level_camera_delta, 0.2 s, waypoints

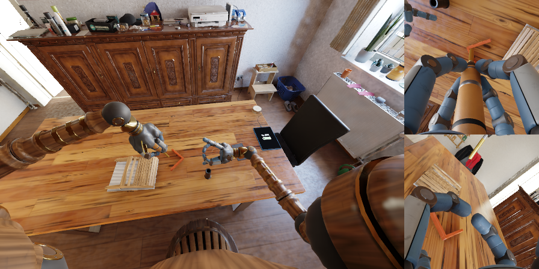R 3 737 432, -100 1 -1, -1 -1 100, 8, tips 0 -14 163, 141 0 162, 0 13 162, -139 0 164. L -214 602 379, 24 96 13, -31 20 -93, 23, tips 0 22 179, 23 0 179, 0 -21 178, -20 1 178. Base. Camera 992, 0 79 61, 100 0 0

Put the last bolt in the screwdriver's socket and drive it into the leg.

R521500503505499490501t500501500i505500496m500501500r493500494 L456499490499500501485t502479488i466501477m500528482r530503480 B500500500
